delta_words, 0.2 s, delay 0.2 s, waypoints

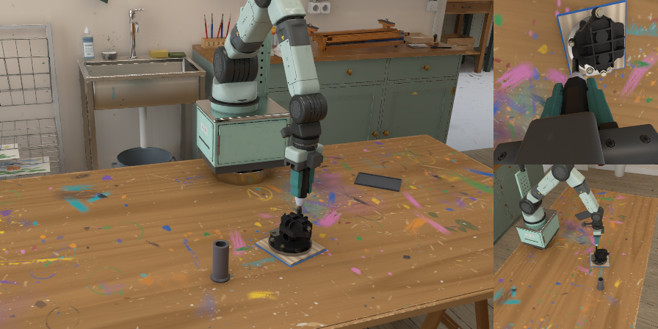R 166 627 1320, 0 100 0, -76 0 -65, 30. Camera 775, 1 39 92, 100 -4 0

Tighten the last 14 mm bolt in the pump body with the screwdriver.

R right 4 up 19 near 3 tipaway 0 close 30
